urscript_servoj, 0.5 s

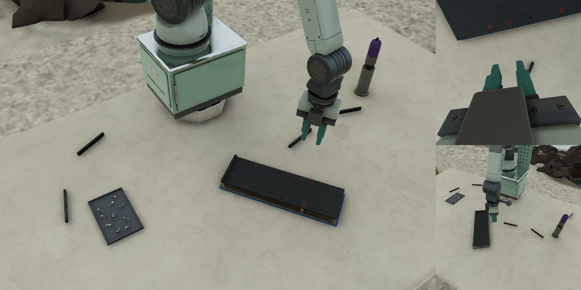R joints -26 41 -9 113 13 27 64, 422 109 136, -1 -1 -100, -83 -55 1, 28. Camera 944 -500 898, -59 36 -72, 53 85 -1
servoj([-0.4500, 0.7200, -0.1631, 1.9661, 0.2218, 0.4766, 1.1149])
rq_move(180)

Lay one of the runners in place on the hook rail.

servoj([-0.6181, 0.9008, -0.1924, 1.8831, 0.4049, 0.3936, 1.4308])
